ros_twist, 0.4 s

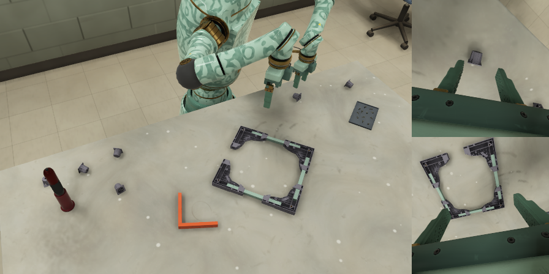R 413 -392 308, 0 0 -100, 0 100 0, 110. L 447 -20 92, -1 0 -100, 29 96 0, 56. Base. Camera 590 -1281 1086, -28 60 -75, 90 43 0

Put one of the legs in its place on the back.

right_twist: {linear: {x: 0.000, y: 0.000, z: 0.000}, angular: {x: 0.00, y: 0.00, z: 0.00}}
right_gripper: {position: 0.110}
left_twist: {linear: {x: 0.019, y: -0.010, z: -0.035}, angular: {x: 0.00, y: -0.01, z: -0.05}}
left_gripper: {position: 0.056}
cmd_vel: {linear: {x: 0.000, y: 0.000}, angular: {z: 0.000}}
